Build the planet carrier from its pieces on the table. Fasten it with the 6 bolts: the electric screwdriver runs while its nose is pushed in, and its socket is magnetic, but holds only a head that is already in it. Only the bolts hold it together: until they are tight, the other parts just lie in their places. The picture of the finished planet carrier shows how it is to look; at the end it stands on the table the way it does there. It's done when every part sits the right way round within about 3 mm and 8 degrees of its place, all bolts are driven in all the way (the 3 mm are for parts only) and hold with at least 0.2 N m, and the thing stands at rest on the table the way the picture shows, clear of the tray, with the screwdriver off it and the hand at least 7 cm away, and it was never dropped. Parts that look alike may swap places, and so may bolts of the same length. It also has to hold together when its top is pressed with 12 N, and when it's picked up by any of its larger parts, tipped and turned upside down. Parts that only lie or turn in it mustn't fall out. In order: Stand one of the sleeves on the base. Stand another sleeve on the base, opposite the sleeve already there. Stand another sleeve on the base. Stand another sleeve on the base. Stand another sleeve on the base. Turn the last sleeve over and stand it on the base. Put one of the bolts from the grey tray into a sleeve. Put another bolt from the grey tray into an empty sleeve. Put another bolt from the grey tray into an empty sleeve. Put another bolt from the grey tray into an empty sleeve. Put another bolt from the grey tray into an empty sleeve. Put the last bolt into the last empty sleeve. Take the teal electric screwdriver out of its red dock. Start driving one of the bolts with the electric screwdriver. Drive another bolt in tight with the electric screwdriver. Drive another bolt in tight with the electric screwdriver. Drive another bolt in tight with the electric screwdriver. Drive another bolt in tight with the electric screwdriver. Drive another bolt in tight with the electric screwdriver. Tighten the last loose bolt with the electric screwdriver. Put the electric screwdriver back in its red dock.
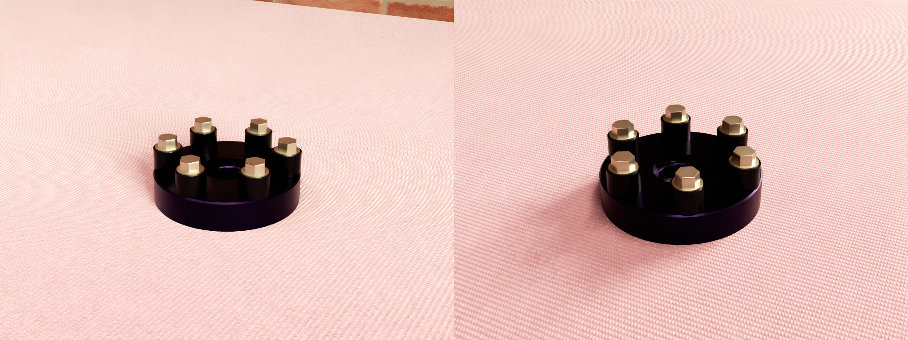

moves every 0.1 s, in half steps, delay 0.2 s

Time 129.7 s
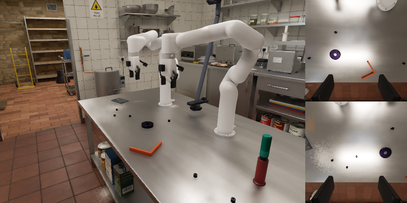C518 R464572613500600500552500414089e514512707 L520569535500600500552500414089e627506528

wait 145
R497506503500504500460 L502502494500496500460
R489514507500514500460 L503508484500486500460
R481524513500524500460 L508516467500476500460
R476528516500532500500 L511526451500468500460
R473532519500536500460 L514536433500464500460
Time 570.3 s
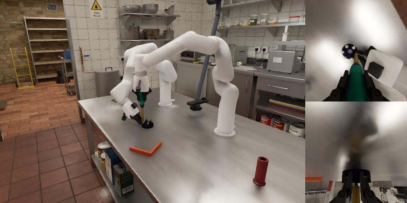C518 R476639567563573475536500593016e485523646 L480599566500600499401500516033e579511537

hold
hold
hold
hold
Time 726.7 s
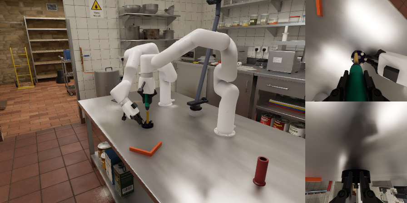C518 R476639568563573476536500593016e485523646 L489598555499600501407499538033e590507536

hold
hold
L502510501
hold
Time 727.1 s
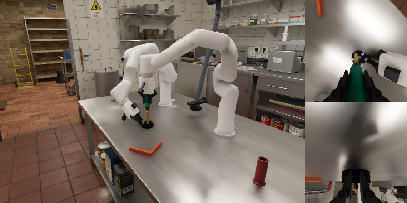C518 R476639568563573476536500593016e485523646 L489599555500600501407499538033e590507536

L502510499
L504510499
hold
L502510499
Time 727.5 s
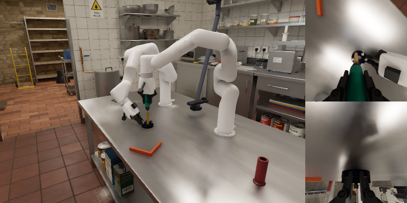C518 R476639568563573476536500593016e485523646 L489599555500600501407499538033e590507536

L502510499
hold
hold
hold
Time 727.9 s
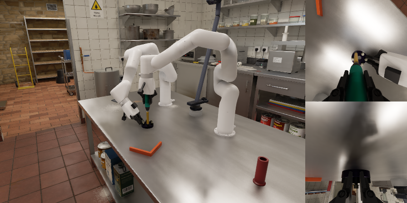C518 R476639568563573476536500593016e485523646 L489599555500600501407499538033e590507536

L502510499
hold
L502510499
hold
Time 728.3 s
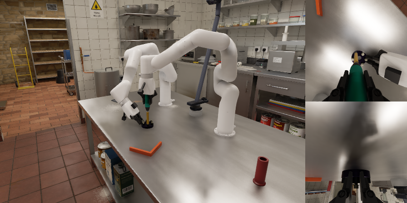C518 R476639568563573476536500593016e485523646 L489600555500600501407499538033e590507536

hold
L502510501
hold
L504510501
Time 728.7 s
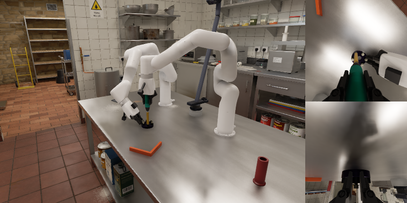C518 R476639568563573476536500593016e485523646 L489600555500600501407499538033e590507536

L504510499
hold
hold
L502510499
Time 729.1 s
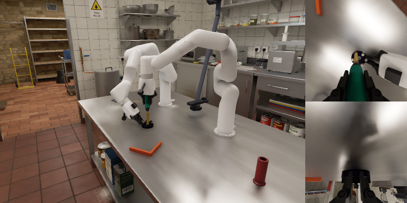C518 R476639568564573476536500593016e485523646 L489600555499600501407499537033e589507536

hold
hold
L504510499
hold
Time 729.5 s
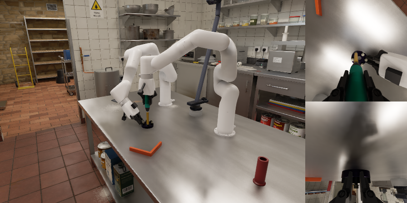C518 R476639568564573476536500593016e485523646 L489600555500600501407499538033e589507536

hold
hold
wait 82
L501500498
L499490498
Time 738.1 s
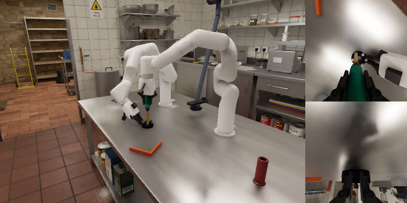C518 R476639568564573476536500593016e485523646 L489600555499600501407499538033e590507536

L499480498
L498468499
L488460505498496499500
L481470515498492499500
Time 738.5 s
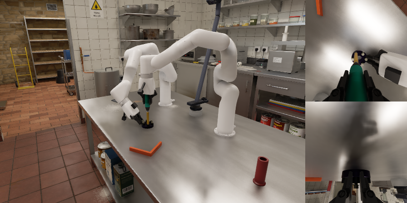C518 R476639567563573476536500593016e485523646 L489597555500600501407500538033e590507536

L477484522500488500500
L470486524500486500500
L474490517500488500500
L481496515500492500500
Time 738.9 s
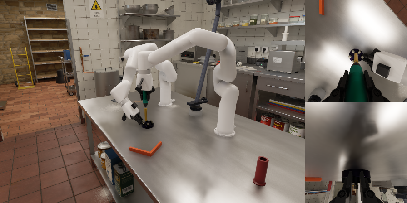C518 R476639567563573476536500593016e485523646 L485593558500600500405500532033e588507536

L489496509
hold
hold
hold
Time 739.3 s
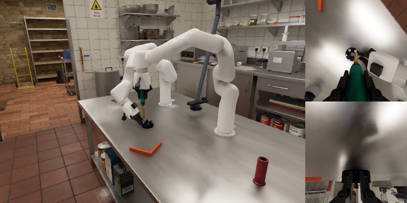C518 R476639567563573476536500593016e485523646 L481592560500600500404500527033e583509536

hold
hold
hold
hold
hold
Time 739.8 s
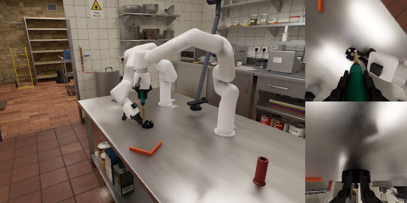C518 R476639567563573476536500593016e485523646 L481592560500600500404500527033e583509536

hold
hold
hold
hold
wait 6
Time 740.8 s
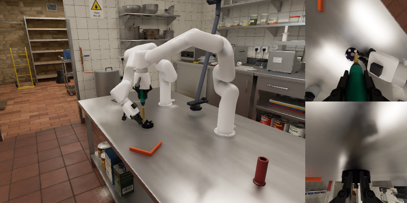C518 R476639567563573476536500593016e485523646 L481592560500600500404500527033e583509536

hold
hold
hold
hold
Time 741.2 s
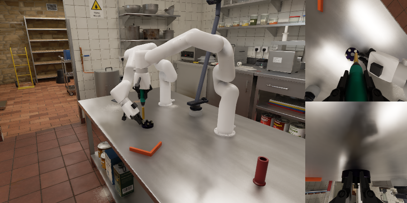C518 R476639567563573476536500593016e485523646 L481592560500600500404500527033e583509536

hold
hold
hold
hold
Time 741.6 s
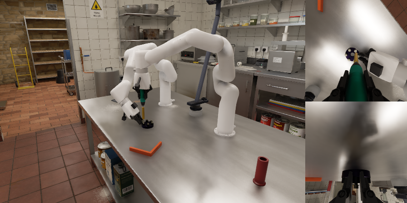C518 R476639567563573476536500593016e485523646 L481592560500600500404500527033e583509536

hold
hold
hold
hold
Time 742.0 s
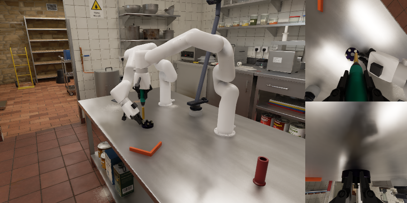C518 R476639567563573476536500593016e485523646 L481592560500600500404500527033e583509536

hold
hold
hold
hold
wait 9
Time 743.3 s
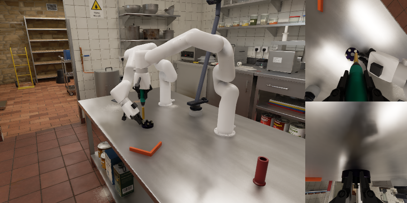C518 R476639567563573476536500593016e485523646 L481592560500600500404500527033e583509536

hold
hold
hold
hold
